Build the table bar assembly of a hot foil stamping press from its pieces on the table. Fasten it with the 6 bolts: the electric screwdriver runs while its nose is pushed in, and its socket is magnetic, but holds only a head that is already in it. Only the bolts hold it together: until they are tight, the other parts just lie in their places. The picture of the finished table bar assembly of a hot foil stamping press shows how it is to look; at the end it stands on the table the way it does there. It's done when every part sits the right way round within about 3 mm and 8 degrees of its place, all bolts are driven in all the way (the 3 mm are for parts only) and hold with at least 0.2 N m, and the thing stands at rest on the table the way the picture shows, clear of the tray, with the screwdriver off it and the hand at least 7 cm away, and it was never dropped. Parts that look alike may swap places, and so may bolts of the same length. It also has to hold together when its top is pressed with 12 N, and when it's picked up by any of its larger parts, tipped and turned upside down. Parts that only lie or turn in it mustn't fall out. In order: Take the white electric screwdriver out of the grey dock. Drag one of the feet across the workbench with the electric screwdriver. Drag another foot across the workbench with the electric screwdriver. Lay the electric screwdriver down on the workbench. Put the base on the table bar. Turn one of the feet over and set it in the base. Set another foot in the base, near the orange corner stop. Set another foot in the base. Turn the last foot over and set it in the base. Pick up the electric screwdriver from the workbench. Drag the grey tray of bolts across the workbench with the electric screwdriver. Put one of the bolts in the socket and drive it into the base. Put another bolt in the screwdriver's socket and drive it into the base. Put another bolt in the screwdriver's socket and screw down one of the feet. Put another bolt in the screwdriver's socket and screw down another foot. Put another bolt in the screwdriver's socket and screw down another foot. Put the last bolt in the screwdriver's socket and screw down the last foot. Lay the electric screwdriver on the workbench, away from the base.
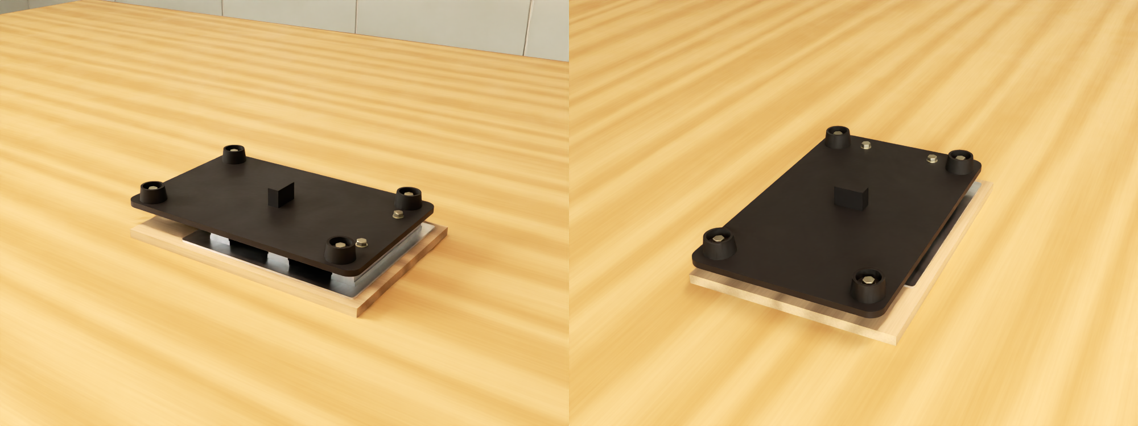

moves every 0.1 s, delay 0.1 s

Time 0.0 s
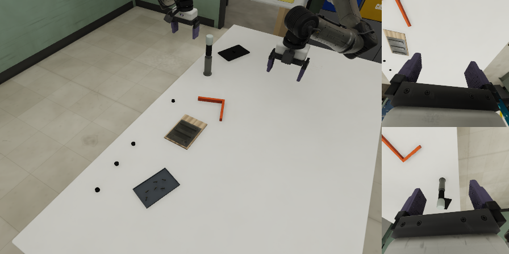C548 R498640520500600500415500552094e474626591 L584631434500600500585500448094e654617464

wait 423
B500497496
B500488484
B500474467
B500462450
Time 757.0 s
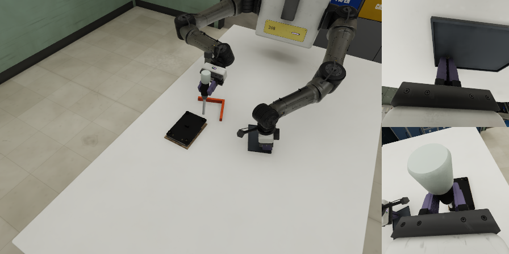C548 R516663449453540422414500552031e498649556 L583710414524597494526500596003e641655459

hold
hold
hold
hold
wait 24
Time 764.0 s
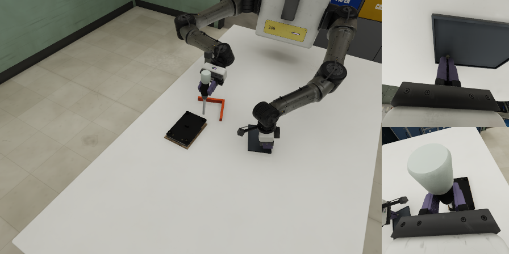C548 R516663449453540422414500552031e498649556 L582706414524597493526500597002e638653460

L490507502
L496513501
L499511501500500500507
L499506500
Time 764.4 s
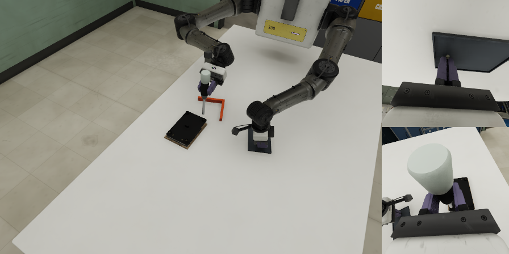C548 R516663449453540422414500552031e498649556 L578709415524597494526500597002e634654463

hold
L499501500
hold
L500501501501500502500
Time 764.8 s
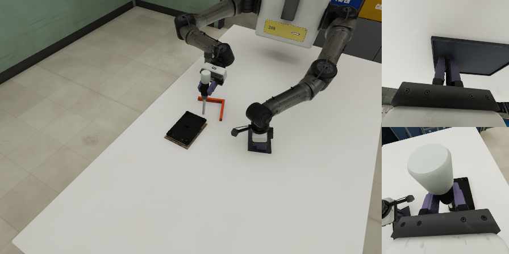C548 R516663449453540422414500552031e498649556 L577710415524597494526500597008e634655463

L500502501502500505500e511499493
L500502501502500509500
L499503501503500513500
L499503501503500512500
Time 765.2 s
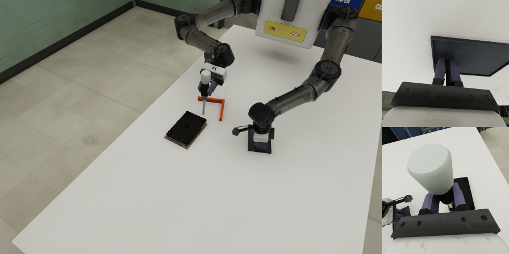C548 R516663449453540422414500552031e498650556 L577710416511599497526500596008e641655459

L499502500502500508500
L499502500501500504500
hold
L500501500
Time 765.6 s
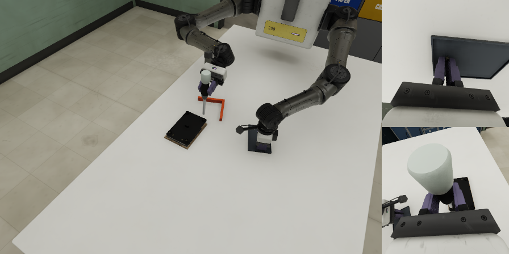C548 R516663449453540422414500552031e498649556 L577711416503600499526500596008e645657458

L500501500500500500497
hold
hold
hold
hold
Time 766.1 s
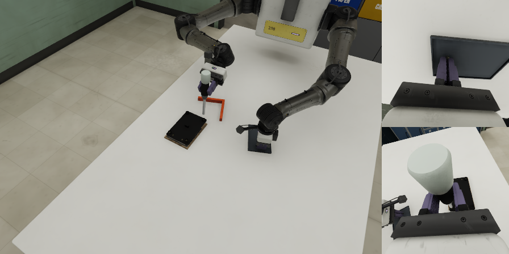C548 R516663449453540422414500552031e498649556 L577711416503600499526500596002e645657458

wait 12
L500500500
L499496500
L499490500500500500500
L499480500501501503500
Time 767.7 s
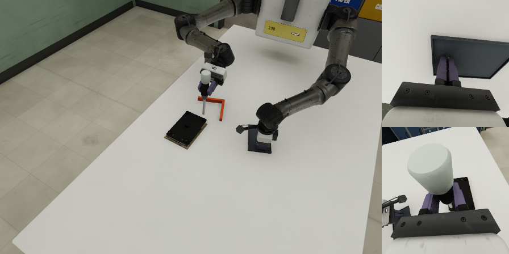C548 R516663449453540422414500552031e498650556 L577709416503600499526500596002e645656457

L499475499502502507500
L497477500505504516500
R501499499 L495481502507506523500
R505498498 L495483504509507526500
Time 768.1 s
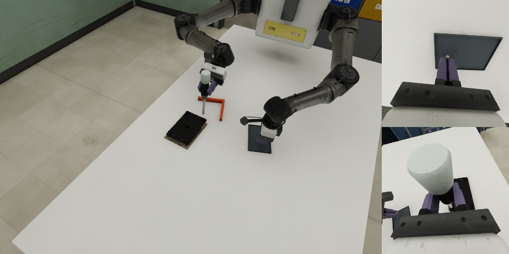C548 R516663448453540422414500552031e498649556 L576700416482598506532500595002e654656454

R509495496 L493484504510508527500
R515491491 L489488505510508527500e517515500
R521488486 L485491506511507526500
R528486482 L482493508512507525500
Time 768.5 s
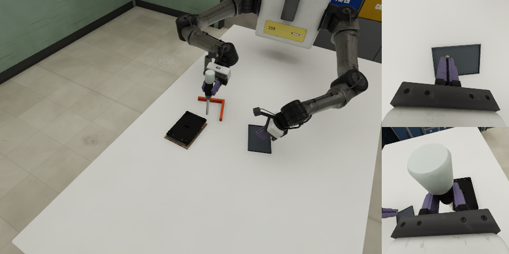C548 R522660445453540422414500552031e501648550 L571694418448582524542500591002e662662454

R532484479e521490469 L482494509513507525500
R537482477500500500500 L482493509513507526500
R539482477 L483493508513507525500
R539483478 L483492507514507524500
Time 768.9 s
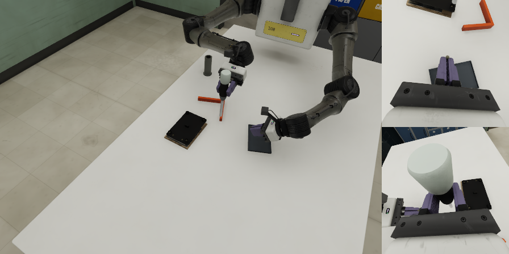C548 R538653435453541422415500552031e511645537 L564691422427552544552500585002e657671458

R536484480e528487473 L483494507514507522500
R530486482 L483496509511505518500
R523488486500500501500 L484497510508503512500
R515493491 L489499508504502505500
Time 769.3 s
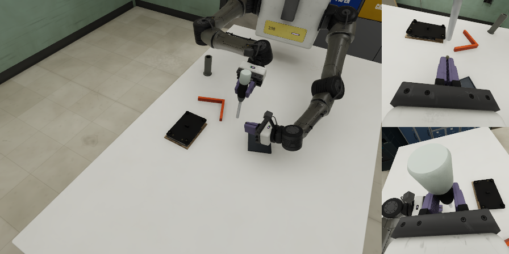C548 R551647427452541422415500552031e522640527 L557689426421522557558501581002e646672463

R509495495500500500500 L492498505
L496499502500500500500
hold
L500500500
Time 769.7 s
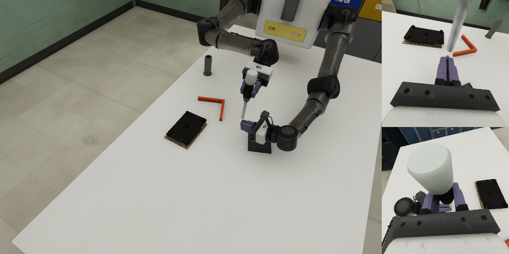C548 R553646426452541422415500552031e524640525 L555689427421521558559500581002e644672463

hold
hold
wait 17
R501501499
R502504499
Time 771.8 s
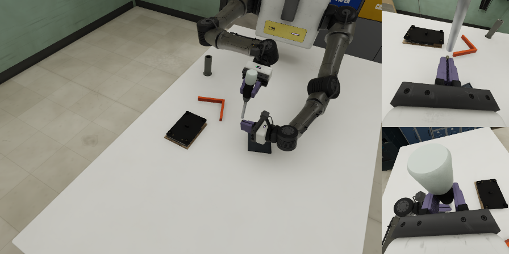C548 R553647426452541422415500552031e524640525 L555689428421521558559500581002e644672463

R502506499
R500507499
R500505500
hold
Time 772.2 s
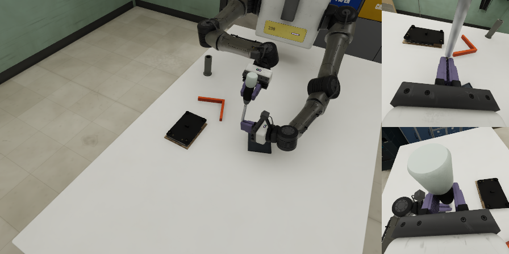C548 R553650426452541422415500552031e525642525 L555689428421521558559500581002e644672463

R500500500
hold
R500500500
R500500501
hold
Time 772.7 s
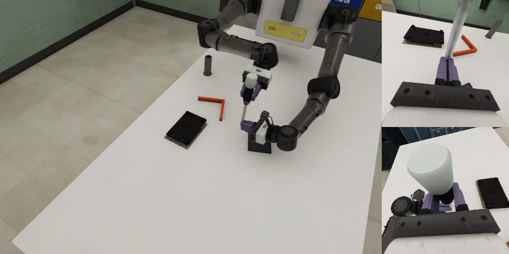C548 R554650426452541422415500552031e524642525 L555689428421521558559500581002e644672463

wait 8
R500501500
R500502500
R500503500
R500504501
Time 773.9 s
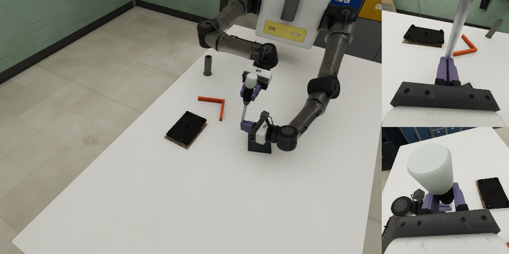C548 R554650426452540422415500552031e524642525 L555689428421521558559500581002e644672463

R499505501
hold
L499497500503500504500
R499503500 L499497501505500507500
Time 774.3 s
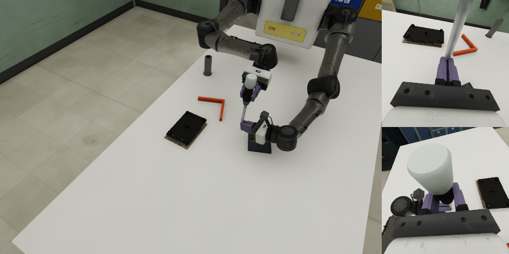C548 R553651426452540422415500552031e524643525 L555689428421519558559500581002e644672464

L498497501506500509500
L498497500506500509500
L498497500506500509500
L499498500506500508500
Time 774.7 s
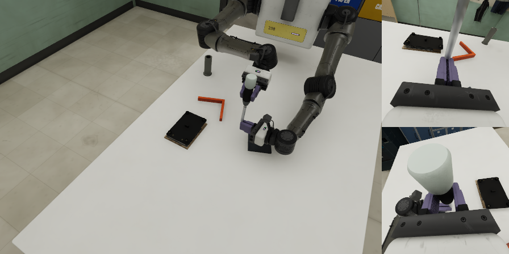C548 R553651426452540422415500552031e524643525 L554689428419505559559501581002e640672465

L499498500
hold
hold
hold
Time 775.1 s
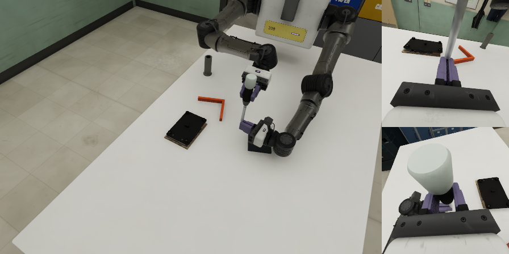C548 R553651426452540422415500552031e524643525 L554689428419500559559500581002e638671466

R500501499
R500499499
R500499499
hold
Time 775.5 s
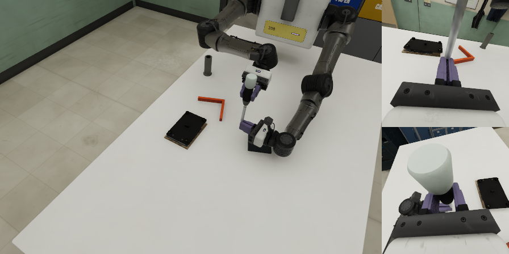C548 R553650426452540422415500552031e524643525 L554689428419500559559500581002e638670466

L500499500
hold
hold
hold
hold
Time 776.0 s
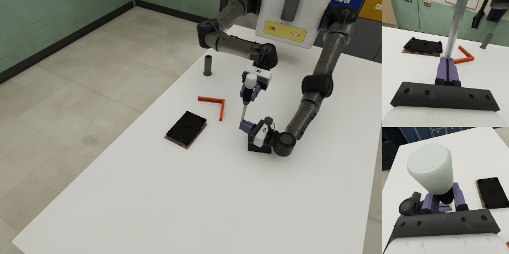C548 R553650426452541422415500552031e524643525 L554689428419500559559500581002e638671466

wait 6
L500499500500500501508
hold
hold
hold
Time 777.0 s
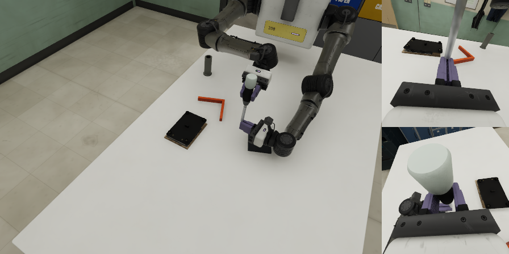C548 R553651426452541422415500552031e524643525 L554689428419500559559501581002e638671466

hold
hold
R500499499 L501499499
R500495499 L504500496
R499491500 L508499492
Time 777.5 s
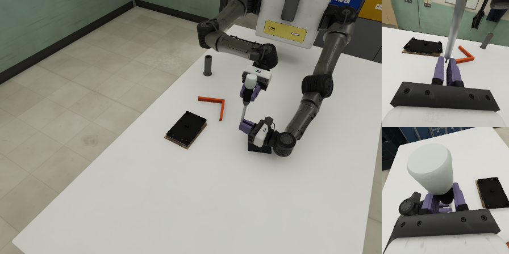C548 R553650426452541422415500552031e525642525 L555689428419499559559501581010e638670466

R494488503e494491504 L513495489
R486490508 L515491488e513500493
R474498515 L511489492
R465507521e470505525 L505491498
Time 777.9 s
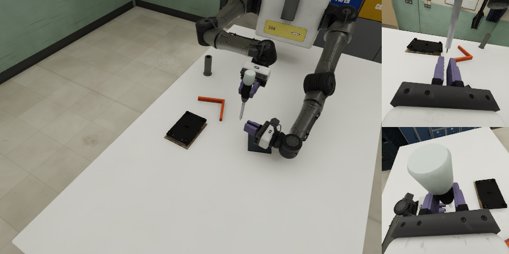C548 R548647429452541422415500552031e519641529 L560685423419500559559501581010e642670463

R460508524
R460508524 L499499501
R460509524e471506533
R460512524
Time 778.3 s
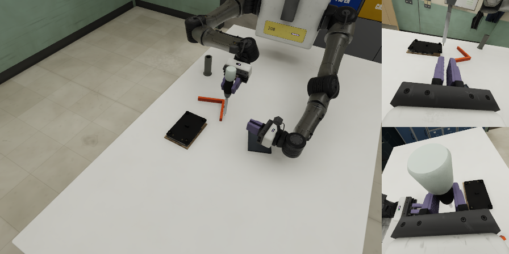C548 R533651439452541422415500552031e506644543 L560684424419499559559501581010e643671463

R460513524
R460512524e477506536
R461513524
R463513523
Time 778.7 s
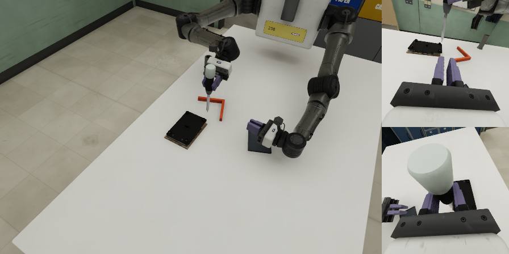C548 R516656449452541422415500552031e496647558 L560684424419499559559501581010e643670463

R464512523e484503535
R467512523
R475513517500500500500
R484515508
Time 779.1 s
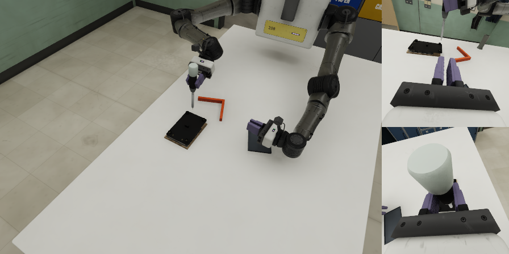C548 R501662459452541422415500552031e491649572 L560684424419499559559501581010e643670463

R493512502
R498509499
R500504499
R500501500
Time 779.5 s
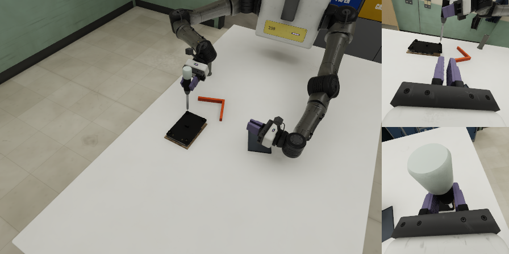C548 R499667460453541422414500552031e491651573 L560684424419499559559501581010e643670463

hold
hold
hold
hold
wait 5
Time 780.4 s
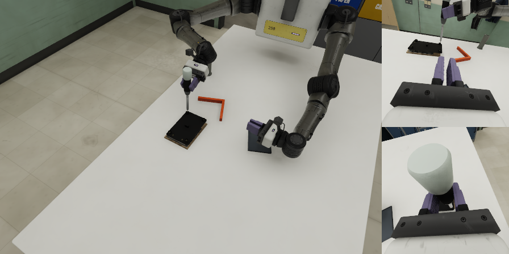C548 R499667460453541422415500552031e491651573 L560684424419499559559501581010e643670463

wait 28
R499500499
R499502498
R499503498
R499502499
R499501500
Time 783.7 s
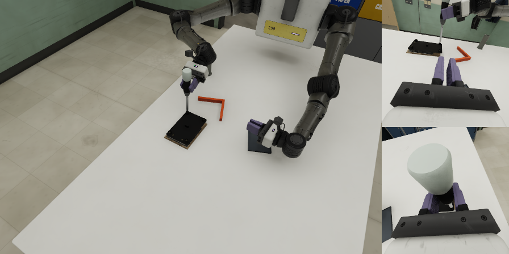C548 R498669460452541422415500552031e491652572 L560684424419499559559501581010e643670463

R500501500
R500501500
R500501500
hold
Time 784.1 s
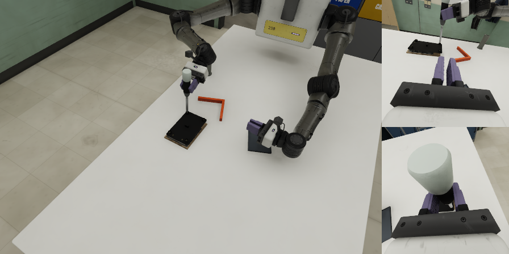C548 R498669460453541422415500552031e491652573 L560684424419499559559501581010e643670463

hold
hold
R500501500
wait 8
R500499500
R500498500
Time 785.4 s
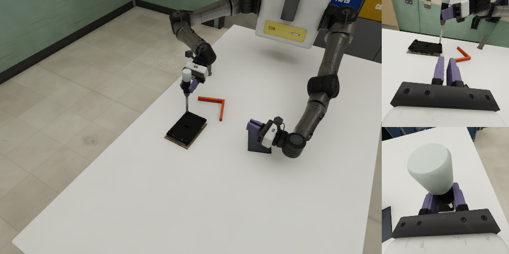C548 R498669460453541422415500552031e491652573 L560684424419499559559501581010e643670463

hold
R501498500
hold
R500498499
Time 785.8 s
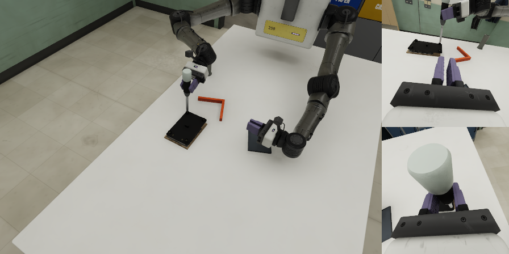C548 R498669460453541422415500552031e491652573 L560684424419499559559501581010e643670463

R500499500
R500500500
R500502500
R500502500
hold
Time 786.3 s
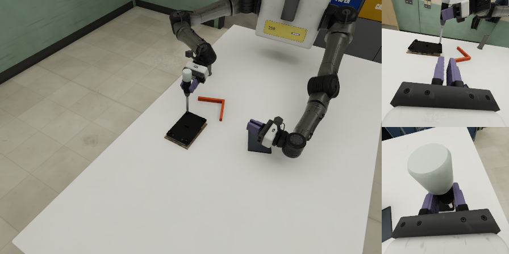C548 R498669460453541422415500552031e491652573 L560684424419499559559501581010e643670463

hold
hold
hold
hold
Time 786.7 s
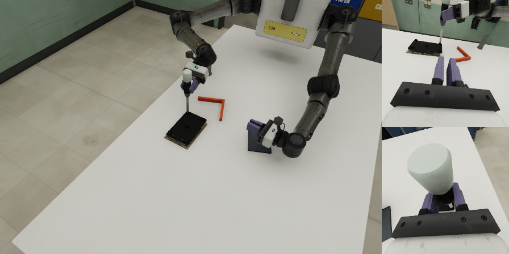C548 R498670460453541422415500552031e491652573 L560684424419499559559501581010e643670463

hold
hold
hold
hold
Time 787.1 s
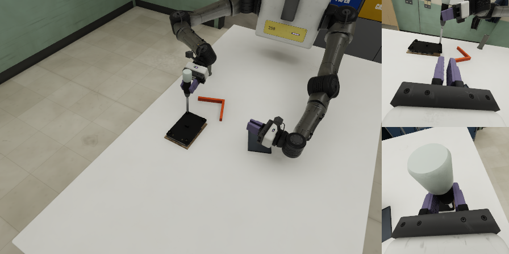C548 R498670460453541422415500552031e491652573 L560684424419499559559501581010e643670463

hold
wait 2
R500501500
R500502500
R500502499
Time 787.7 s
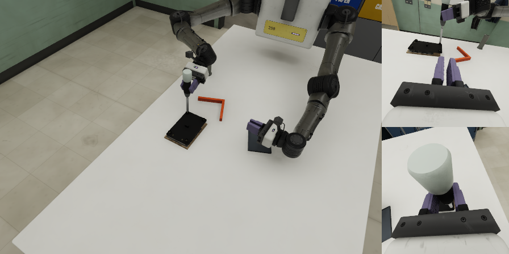C548 R498670460453541422415500552031e491653573 L560684424419499559559501581010e643670463

hold
R501501499
R502501499
R501501501
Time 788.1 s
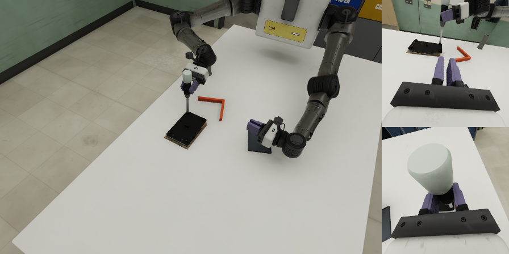C548 R499671460452541422415500552031e491653572 L560684424419499559559501581010e643670463

R499501502
R498501500e499497501
R499501498
R501500499
